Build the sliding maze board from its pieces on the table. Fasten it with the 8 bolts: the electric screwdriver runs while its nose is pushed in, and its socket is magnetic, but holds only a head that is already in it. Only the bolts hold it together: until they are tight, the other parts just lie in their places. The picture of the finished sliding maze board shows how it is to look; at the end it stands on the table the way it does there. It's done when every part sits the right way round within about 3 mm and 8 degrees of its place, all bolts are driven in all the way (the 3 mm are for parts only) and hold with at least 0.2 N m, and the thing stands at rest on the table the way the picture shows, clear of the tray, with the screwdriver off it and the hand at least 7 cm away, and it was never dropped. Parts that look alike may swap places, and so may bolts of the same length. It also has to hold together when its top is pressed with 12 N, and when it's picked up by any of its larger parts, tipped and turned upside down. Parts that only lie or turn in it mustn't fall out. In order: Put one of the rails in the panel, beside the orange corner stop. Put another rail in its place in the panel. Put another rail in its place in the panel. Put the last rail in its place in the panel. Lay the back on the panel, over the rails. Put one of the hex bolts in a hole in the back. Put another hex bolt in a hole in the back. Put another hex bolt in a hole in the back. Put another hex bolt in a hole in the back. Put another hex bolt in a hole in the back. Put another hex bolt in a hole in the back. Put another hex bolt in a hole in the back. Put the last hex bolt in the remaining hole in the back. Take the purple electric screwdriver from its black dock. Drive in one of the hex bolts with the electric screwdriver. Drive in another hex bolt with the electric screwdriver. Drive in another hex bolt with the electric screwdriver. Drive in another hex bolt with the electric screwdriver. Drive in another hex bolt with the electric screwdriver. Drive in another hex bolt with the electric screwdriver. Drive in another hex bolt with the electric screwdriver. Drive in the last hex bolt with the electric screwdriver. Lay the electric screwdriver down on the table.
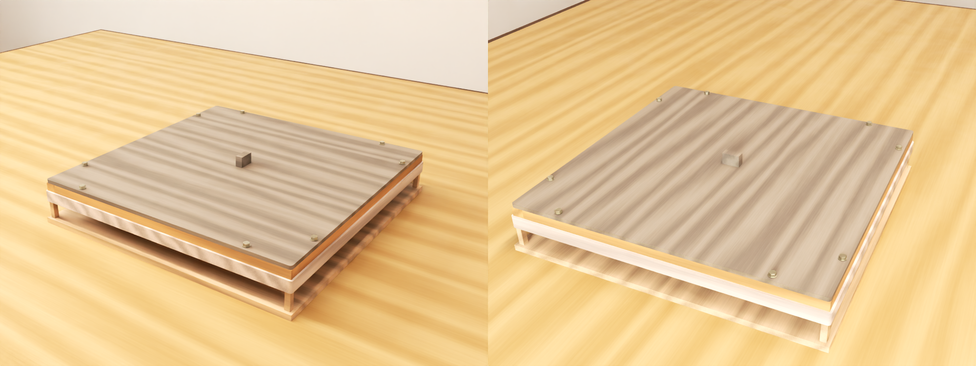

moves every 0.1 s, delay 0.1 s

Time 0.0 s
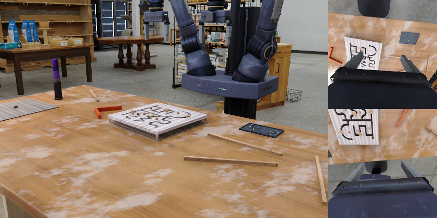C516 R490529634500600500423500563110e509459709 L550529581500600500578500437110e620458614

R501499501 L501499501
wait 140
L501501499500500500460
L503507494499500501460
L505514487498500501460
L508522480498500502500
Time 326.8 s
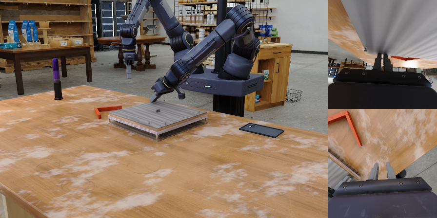C516 R453578654497600498482502598021e480466708 L485597614446570547435500424006e575504582

hold
hold
hold
hold
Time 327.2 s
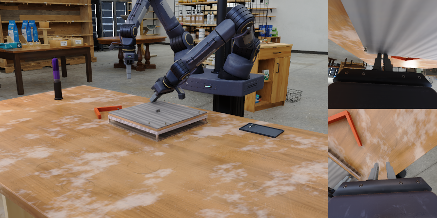C516 R453578654497600498482502598021e480466708 L485597614446570547435500424006e575504582

hold
hold
hold
hold
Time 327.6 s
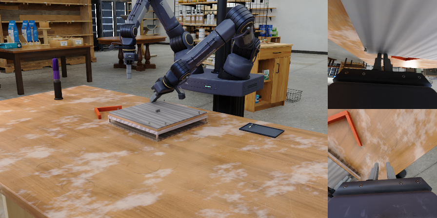C516 R453578654497600498482502598021e480466708 L485597614446570547435500424006e575504582

hold
hold
hold
hold
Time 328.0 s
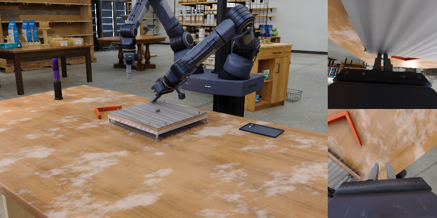C516 R453578654497600498482502598021e480466708 L485597614446570547435500424006e575504582

hold
hold
hold
hold
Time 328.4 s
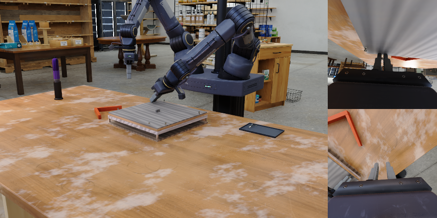C516 R453578654497600498482502598021e480466708 L485597614446570547435500424006e575504582

hold
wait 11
L500500501500500500509
hold
hold
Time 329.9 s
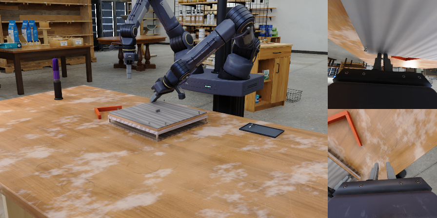C516 R453578654497600498482502598021e480466708 L485597614446570547435501424006e575504582

hold
L500499501499500500500
L500499501499500499500
L501499501499500498500
